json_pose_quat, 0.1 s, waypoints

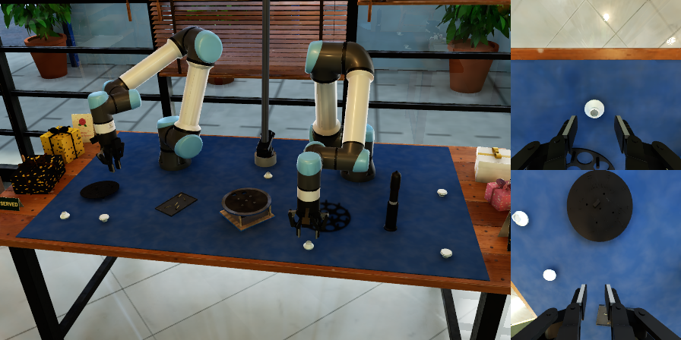R 391 -542 926, 4 7 -100, -94 34 -2, 26. L 603 256 827, -1 0 -100, 0 -100 0, 52. Camera 2000 385 1867, -85 -19 -49, -19 98 -4
{"right": {"position": [0.391, -0.542, 0.926], "rotation": [0.037, -0.573, 0.819, 0.016], "gripper": 0.026}, "left": {"position": [0.603, 0.256, 0.827], "rotation": [0.002, 1.000, 0.000, -0.006], "gripper": 0.052}}

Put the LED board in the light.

{"right": {"position": [0.385, -0.556, 0.916], "rotation": [0.036, -0.537, 0.843, 0.013]}, "left": {"position": [0.603, 0.256, 0.828], "rotation": [0.001, 1.000, 0.000, -0.007]}}
